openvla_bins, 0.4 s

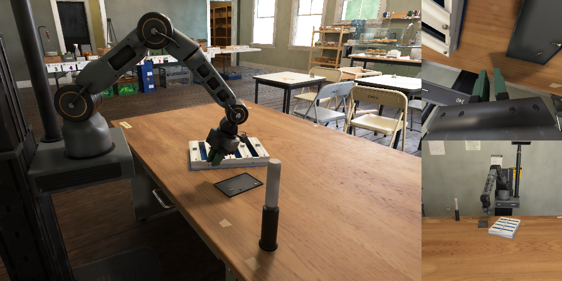R 11 69 955, -38 86 34, 71 51 -49, 13. Base. Camera 514, -2 -92 -38

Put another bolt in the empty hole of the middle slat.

153 144 106 71 170 197 35 128 128 128
